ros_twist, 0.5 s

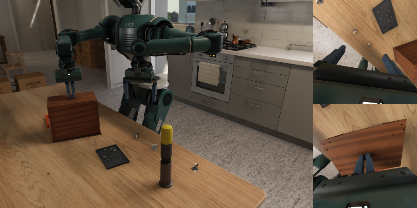R 486 78 200, -2 -1 -100, 94 -35 -1, 7. L 316 381 230, -1 0 -100, 54 -84 0, 110. Base. Camera 895 1104 577, -63 -68 -38, -73 68 1

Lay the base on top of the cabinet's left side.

right_twist: {linear: {x: -0.007, y: 0.011, z: 0.000}, angular: {x: 0.00, y: 0.00, z: 0.00}}
right_gripper: {position: 0.000}
left_twist: {linear: {x: 0.000, y: 0.000, z: 0.000}, angular: {x: 0.00, y: 0.00, z: 0.00}}
left_gripper: {position: 0.110}
cmd_vel: {linear: {x: 0.000, y: 0.000}, angular: {z: 0.000}}
